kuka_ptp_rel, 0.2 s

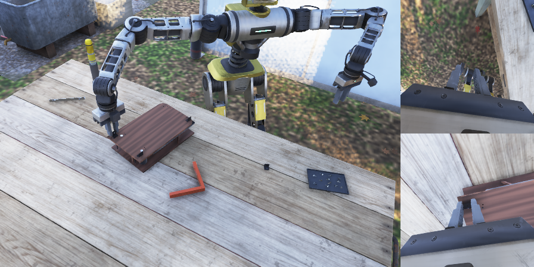R joints 63 98 -83 70 -79 73 -61, 264 -673 99, 0 0 -100, -52 85 0, 19. L joints 110 60 -112 114 -83 82 62, 401 259 181, 1 0 -100, 18 -98 0, 30. Torso joints 382. Base. Camera 1151 -653 921, -67 26 -70, 31 95 6

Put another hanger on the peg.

R: PTP_REL {A1 -0.16, A2 -0.23, A3 -0.19, A4 -0.22, A5 0.13, A6 -0.31, A7 -0.05}
R: GRIP(13.0)
